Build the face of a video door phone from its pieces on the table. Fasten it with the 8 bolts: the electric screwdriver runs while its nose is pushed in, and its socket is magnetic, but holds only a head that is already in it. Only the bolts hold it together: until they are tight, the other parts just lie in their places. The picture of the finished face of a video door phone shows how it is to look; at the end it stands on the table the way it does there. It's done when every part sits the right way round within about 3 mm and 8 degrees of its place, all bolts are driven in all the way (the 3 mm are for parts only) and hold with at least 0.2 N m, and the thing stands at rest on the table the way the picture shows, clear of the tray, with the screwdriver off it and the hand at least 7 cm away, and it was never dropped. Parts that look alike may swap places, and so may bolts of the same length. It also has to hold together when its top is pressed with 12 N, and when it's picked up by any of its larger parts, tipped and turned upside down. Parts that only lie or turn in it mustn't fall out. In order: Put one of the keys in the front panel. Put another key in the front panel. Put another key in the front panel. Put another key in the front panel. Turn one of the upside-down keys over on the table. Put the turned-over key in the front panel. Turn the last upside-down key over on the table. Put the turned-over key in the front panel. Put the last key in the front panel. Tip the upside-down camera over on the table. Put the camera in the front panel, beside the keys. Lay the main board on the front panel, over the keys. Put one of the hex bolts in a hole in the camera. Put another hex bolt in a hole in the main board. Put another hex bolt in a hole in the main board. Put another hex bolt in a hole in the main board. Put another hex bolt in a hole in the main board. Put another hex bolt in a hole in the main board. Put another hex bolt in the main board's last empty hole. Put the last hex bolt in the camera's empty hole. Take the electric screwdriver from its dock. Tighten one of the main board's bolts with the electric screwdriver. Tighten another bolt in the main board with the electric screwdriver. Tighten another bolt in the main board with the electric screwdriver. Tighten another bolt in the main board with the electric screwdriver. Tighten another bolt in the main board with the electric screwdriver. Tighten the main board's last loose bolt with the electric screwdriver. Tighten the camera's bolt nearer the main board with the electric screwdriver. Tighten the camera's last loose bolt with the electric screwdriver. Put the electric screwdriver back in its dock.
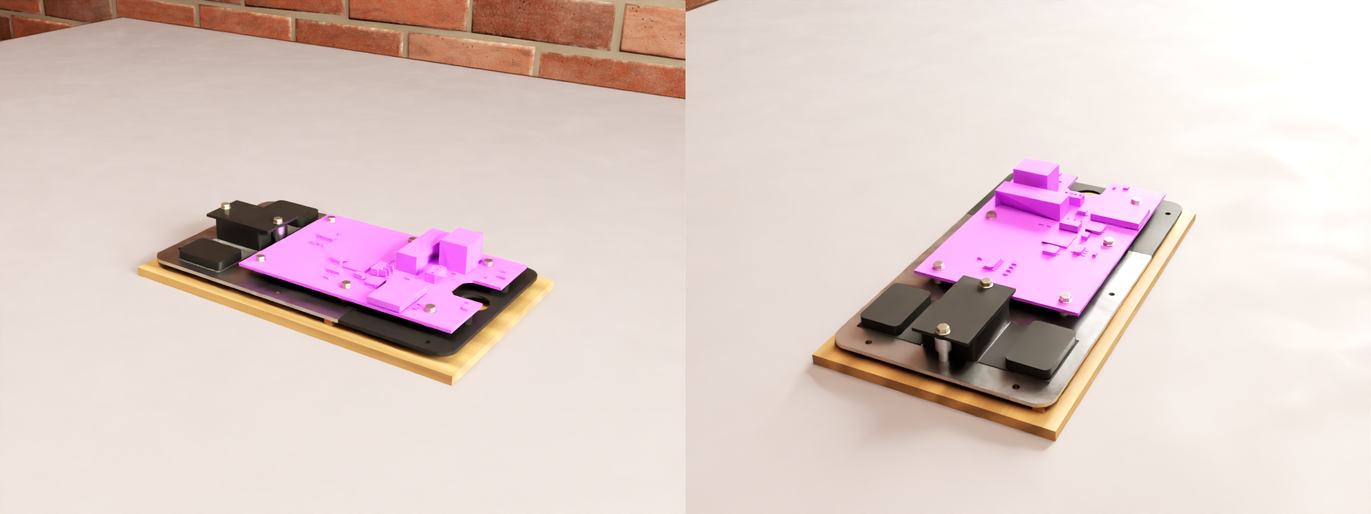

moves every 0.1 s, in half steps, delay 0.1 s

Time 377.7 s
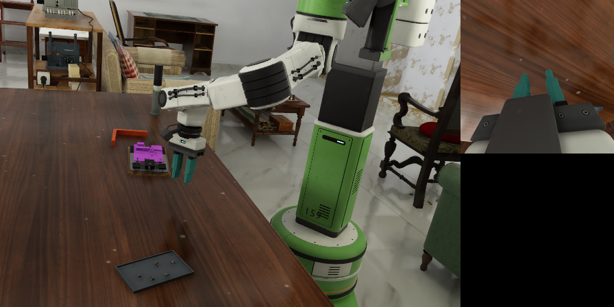C521 R483639546495599489588499452032e524548488

R525498388473458509500
R517498385469458509500e533478486
R508500384466458506500
R501500383463458505500
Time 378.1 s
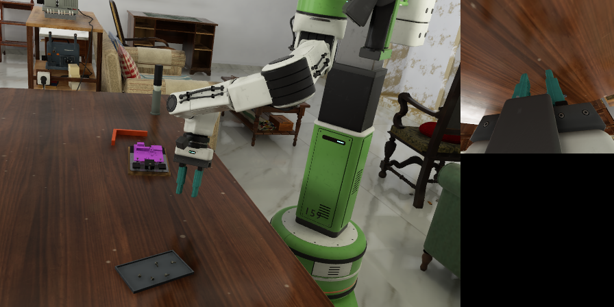C521 R488638524494595471598499478032e535544483

R493500384460460502500
R486500387458460498500e464502513
R478504390457462496500
R473506392456464492500
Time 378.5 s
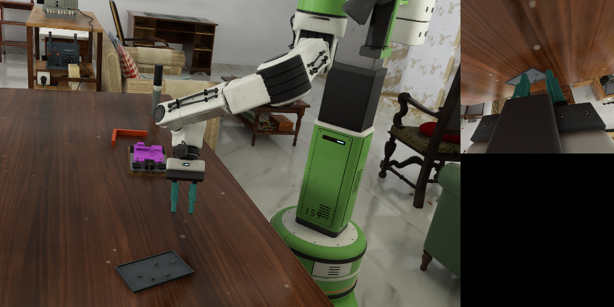C521 R487639496508581442599499512032e533543484

R470514396457466490500
R468520403460468488500
R472526416464472487500
R473526435471478488500
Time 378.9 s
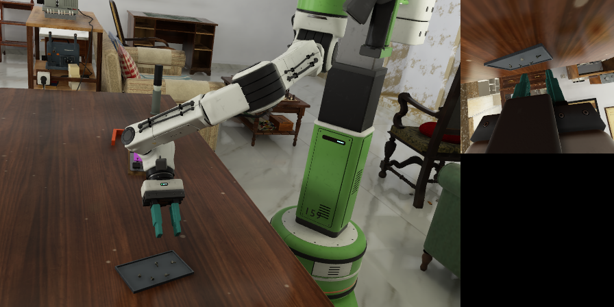C521 R481642474531560426593499537032e521550490

R479520455479486491500
R487514473487492495500
R494508490
R497502499497500499500
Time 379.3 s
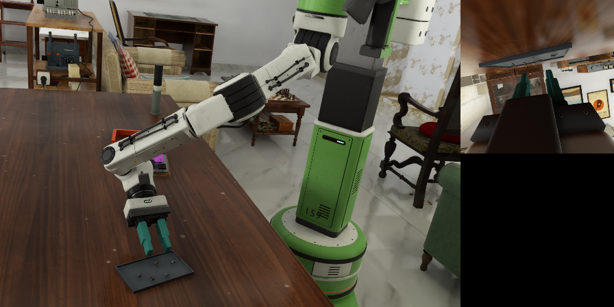C521 R478646465542547422588499547032e512560498

Re492496501
R498500501
hold
hold
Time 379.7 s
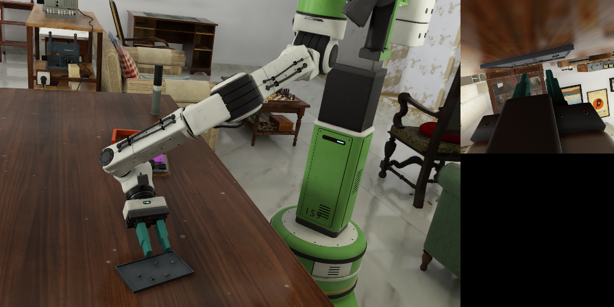C521 R478646465541547422589499546032e511560498

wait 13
R500500500500500500480
R500502500
R500504500
R500508500500502500500
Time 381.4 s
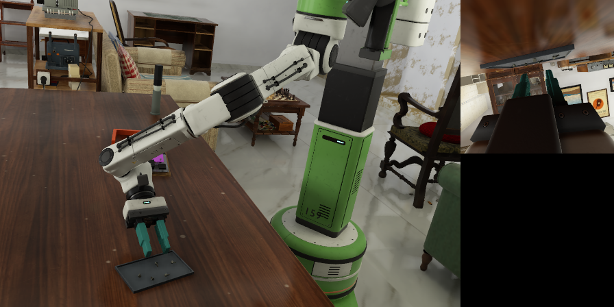C521 R478646465541547422589499547032e511560498

R502512499
R503514501
R503512501
R500510500
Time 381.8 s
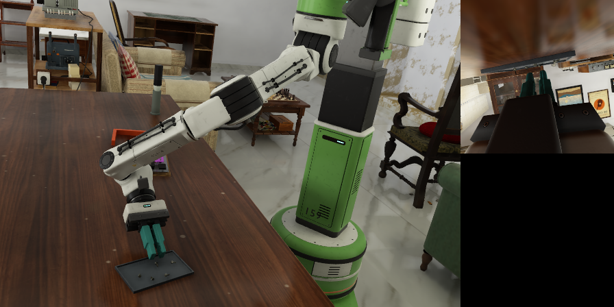C521 R478648465541547422589499546012e511562499

R499510498
R500510500
R500508500
R500506500
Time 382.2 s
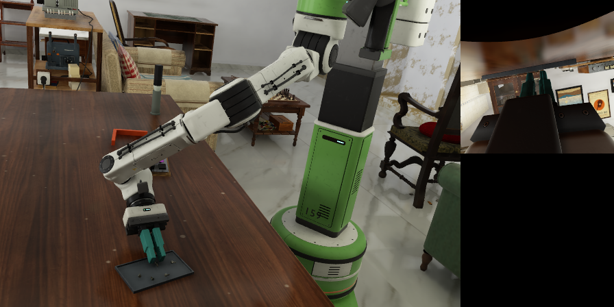C521 R478651465541547422589499546012e511563500

R500504500
R501502502
hold
R500500500
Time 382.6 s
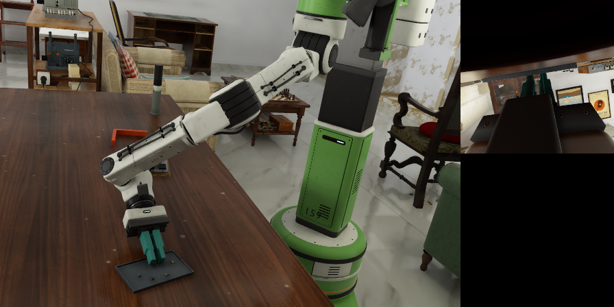C521 R478652465541547422589499546012e510564500

hold
hold
hold
hold
R500502500
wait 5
R501502502500502500488
hold
hold
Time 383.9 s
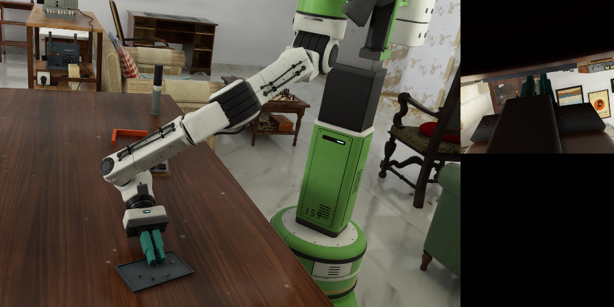C521 R478652465541546421589499545012e510564500

hold
hold
hold
hold
